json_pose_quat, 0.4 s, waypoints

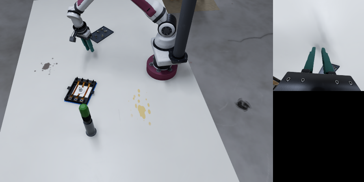R 386 -153 826, -15 -8 -99, 79 -61 -7, 21. Camera 275 837 1661, -10 -61 -78, -99 15 1
{"arm": {"position": [0.386, -0.153, 0.826], "rotation": [0.004, 0.892, 0.444, -0.086], "gripper": 0.021}}

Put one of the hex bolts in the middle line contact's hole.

{"arm": {"position": [0.332, -0.293, 0.820], "rotation": [0.011, 0.934, 0.345, -0.086], "gripper": 0.018}}
